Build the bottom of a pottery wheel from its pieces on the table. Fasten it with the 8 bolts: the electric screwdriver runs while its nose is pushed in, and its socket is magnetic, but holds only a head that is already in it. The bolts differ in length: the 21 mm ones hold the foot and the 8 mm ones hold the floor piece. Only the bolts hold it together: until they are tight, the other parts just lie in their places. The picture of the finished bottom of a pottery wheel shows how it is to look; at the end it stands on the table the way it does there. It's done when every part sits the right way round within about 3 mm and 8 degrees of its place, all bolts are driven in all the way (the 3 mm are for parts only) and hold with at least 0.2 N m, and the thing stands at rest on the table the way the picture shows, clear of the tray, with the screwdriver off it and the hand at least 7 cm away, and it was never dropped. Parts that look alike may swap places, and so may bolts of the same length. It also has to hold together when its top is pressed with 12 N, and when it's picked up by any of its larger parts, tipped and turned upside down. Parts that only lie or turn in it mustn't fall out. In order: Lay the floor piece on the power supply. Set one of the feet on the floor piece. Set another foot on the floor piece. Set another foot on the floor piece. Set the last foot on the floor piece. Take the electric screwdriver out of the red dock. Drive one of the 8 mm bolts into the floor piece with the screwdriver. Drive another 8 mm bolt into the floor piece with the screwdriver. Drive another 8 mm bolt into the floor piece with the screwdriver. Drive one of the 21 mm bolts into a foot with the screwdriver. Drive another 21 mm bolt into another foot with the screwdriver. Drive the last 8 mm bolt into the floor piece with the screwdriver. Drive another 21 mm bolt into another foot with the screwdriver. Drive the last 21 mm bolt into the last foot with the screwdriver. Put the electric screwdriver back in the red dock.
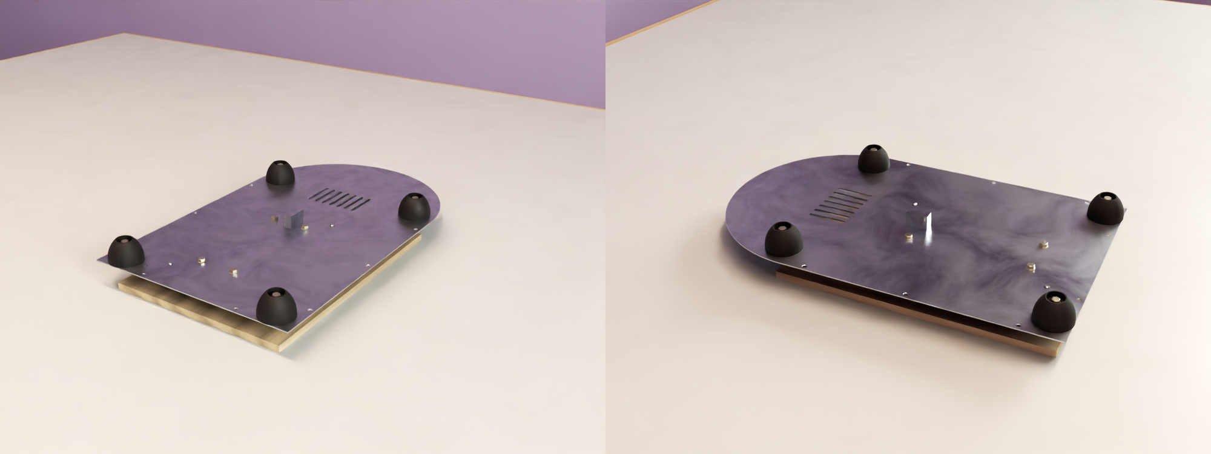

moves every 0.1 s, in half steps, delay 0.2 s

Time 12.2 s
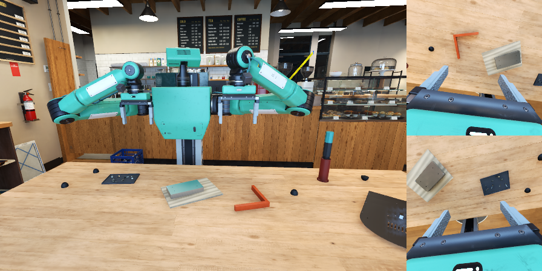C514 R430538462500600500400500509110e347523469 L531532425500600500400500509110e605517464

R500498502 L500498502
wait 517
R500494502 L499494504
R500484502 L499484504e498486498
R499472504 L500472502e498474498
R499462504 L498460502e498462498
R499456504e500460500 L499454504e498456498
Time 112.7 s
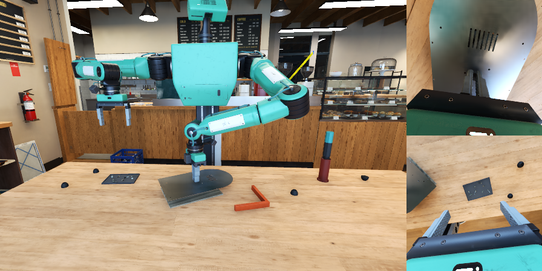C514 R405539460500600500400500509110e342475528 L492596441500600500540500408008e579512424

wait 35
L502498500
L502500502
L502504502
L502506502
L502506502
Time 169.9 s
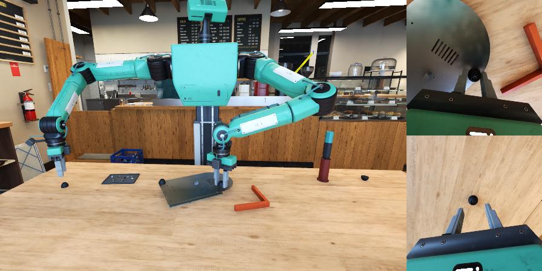C514 R344592452500600500458500591046e343481527 L518597431500600500581500441027e606511431

L504516501
L504512501
L502506502
L502502502
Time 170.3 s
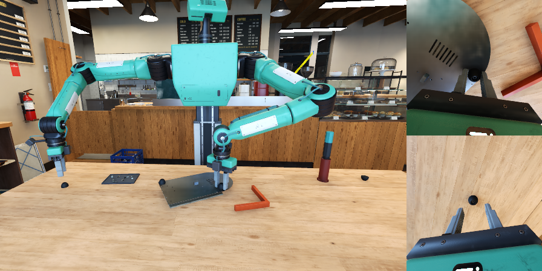C514 R344592452500600500458500591046e343481527 L518599431500600500581500441027e606512431

L502500502500500500515
hold
hold
hold
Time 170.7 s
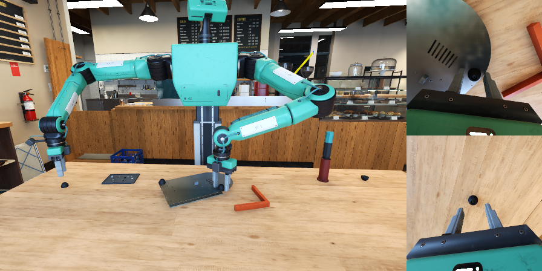C514 R344592452500600500458500591046e343481527 L518600431500600500581500441042e606513431

L502498500
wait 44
R502500500
R502508500
R502522500e500506480
R502540500
R502548498
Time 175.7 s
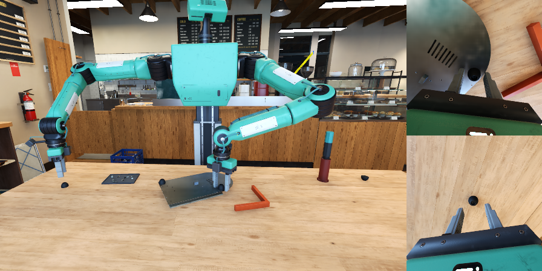C514 R344593452500600500458500591046e343481526 L518600431500600500581500441042e606513431

R502548500
R502536498
R504526501
R504518503
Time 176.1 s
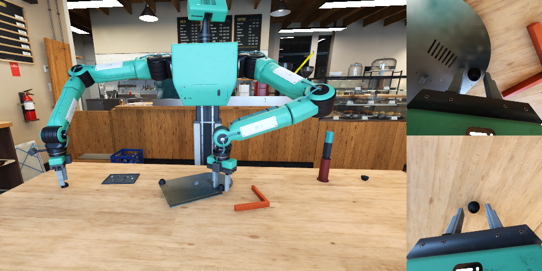C514 R344603451500600500458500591046e343484521 L518600431500600500581500441042e606512431

R504510503
hold
hold
R502500502500500500469
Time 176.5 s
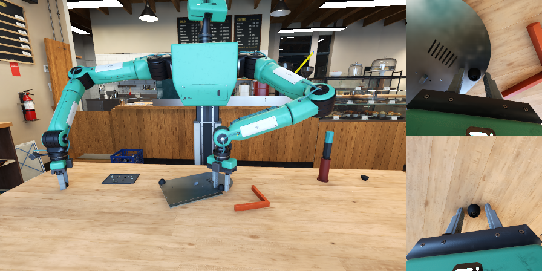C514 R344607451500600500458500591046e344487518 L518600431500600500581500441042e606512431

hold
hold
hold
hold
hold
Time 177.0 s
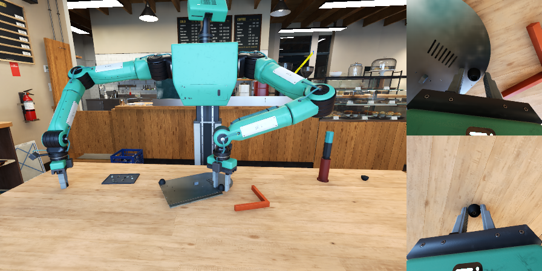C514 R344607451500600500458500591027e344487518 L518600431500600500581500441042e606512431

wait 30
R500498502
R500494502 L502492502
R502488502 L502482502
R502474500 L502464500
R502460498 L508450500500500500504
R502446498 L529442496500488500500
R504438499 L557444493500472500500
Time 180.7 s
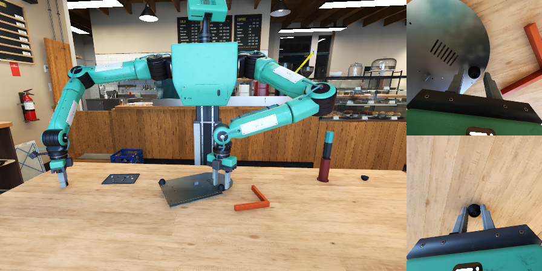C514 R344605451500600500458500591027e343486519 L518596431500600500581500441042e606511431

R519438496500496500500 L582462488500456500500
R539444488500490500500 L600484490500448500500
R563464482500486500500 L611494488500442500500
R578482479500482500500 L613492486500442500500e587472563
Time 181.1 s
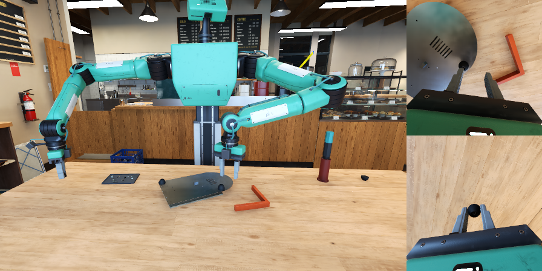C514 R345593451500600500457500590027e343481525 L528586429500600500590500456046e618504435

R584496478500480500500 L609492486500444500500
R584500476500478500500 L607492487500444500500
R587500475500478500500 L609492487500444500500
R590498471500480500500 L609492487500444498500
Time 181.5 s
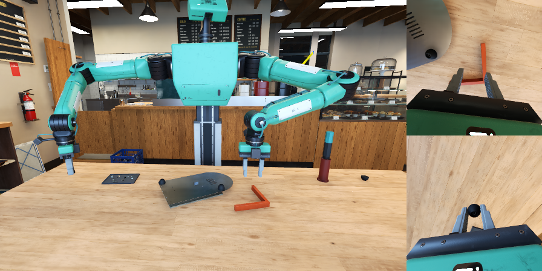C514 R360589446500600500447500585027e343482522 L551584426500600500600500496046e636499448

R590496469500480500500e509518445 L611494488500444498500
R588496471500480500500 L611494488500444500500
R587498473500480500500 L611492488500444500500
R591500476500480500500 L613492488500442500500
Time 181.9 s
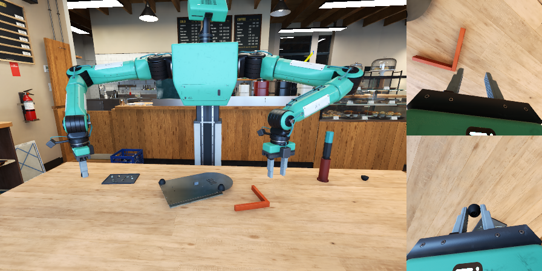C514 R378589440500600500435500576027e344486513 L573583423500600500593500536046e650494463

R589500475498480500500 L610494490500444500500
R586498477498480500500 L607496487500444500500
R587500475500478500500e524522431 L607496485500444498500
R589500473500478500500 L607494485500442498500e516478540
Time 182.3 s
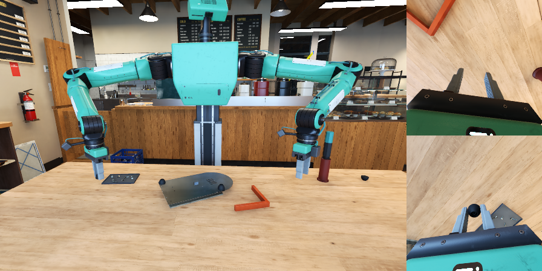C514 R398589434500600499423500564027e348493499 L599582420500600500568500574046e660486481

R587498473500480500500 L607494485500444500500
R584496476500480500500 L605492485498444500500
R584500476500480498500 L604494491500444500500
R587498473500480498500 L605492495500442500500
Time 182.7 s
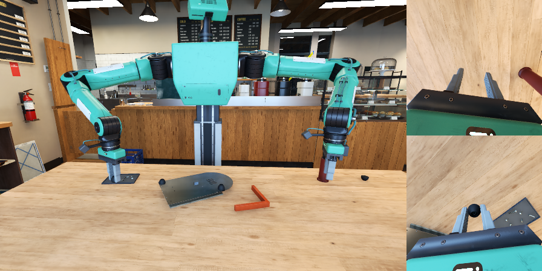C514 R415589428499600499415500553027e353495487 L619581417500600500537500593046e663483487

R585498472500480500500 L604498509500448498500
R583498472498480500500 L603504525500456498500
R581500474498480500500 L597510546498472500500
R581500474498480500500 L592514562498488500500
